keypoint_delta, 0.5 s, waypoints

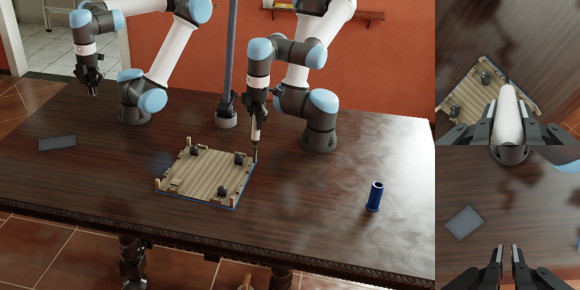R -479 800 1563, -1 100 0, 94 1 -34, 11. L 141 828 1370, 1 100 0, 43 0 -90, 30. Camera 1075, 0 56 83, 100 -1 0

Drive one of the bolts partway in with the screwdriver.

R500500500500500500500500500 L474528510483500529509499475
